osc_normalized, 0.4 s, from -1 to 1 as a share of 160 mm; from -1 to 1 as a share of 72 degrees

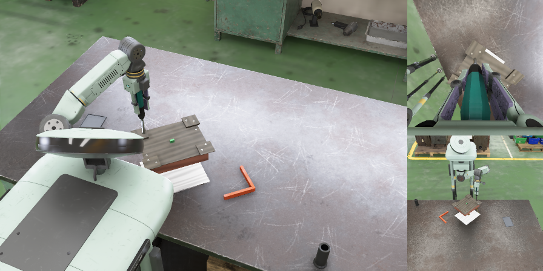R 650 179 345, -1 -1 -100, 97 -23 -1, 27. Base. Camera -470 -560 1448, 67 29 -69, 39 -92 -1

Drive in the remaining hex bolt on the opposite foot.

[-0.006, 0.068, 0.000, 0.007, 0.002, 0.605, 0.99, 0.000, 0.000, 0.000]
